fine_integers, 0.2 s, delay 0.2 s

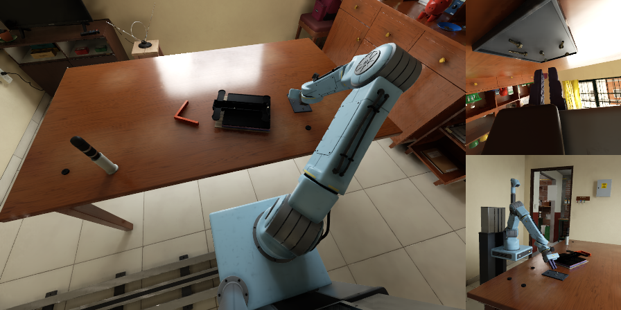R 635 -357 48, 63 -32 -71, 46 89 0, 8. Base. Camera 7 168 649, 52 -13 -84, -24 -97 0
63527,-35747,4845,5613,23005,-2307,800,0,0,0

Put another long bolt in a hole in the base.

64356,-36207,4209,5618,23018,-2304,900,1,4,0
